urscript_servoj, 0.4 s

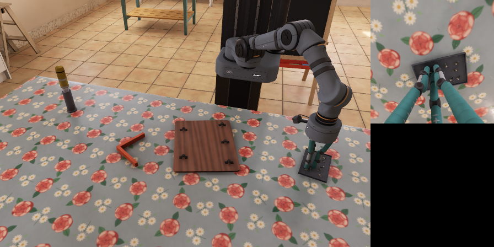R joints -24 -16 54 73 -16 61 -84, 556 361 17, 1 0 -100, -95 -30 -1, 14. Torso joints 669. Base. Camera 1396 161 766, -76 -25 -60, -31 95 -1
servoj([-0.4197, -0.2787, 0.9462, 1.2753, -0.2863, 1.0720, -1.4638])
rq_move(226)
set_torso([0.669])
set_base([0.000, 0.000, 0.0000])

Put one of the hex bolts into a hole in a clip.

servoj([-0.4193, -0.2795, 0.9505, 1.2811, -0.2793, 1.0575, -1.4599])
